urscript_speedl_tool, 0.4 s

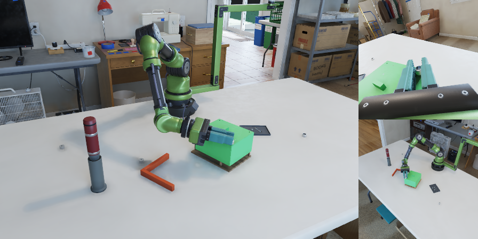R 165 462 812, 96 14 -23, -23 0 -97, 17. Camera 581, 0 44 90, 100 -1 0

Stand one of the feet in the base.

speedl(in_tool([0.000, 0.000, 0.000, 0.00, 0.00, 0.00]), a=5)
rq_move(178)
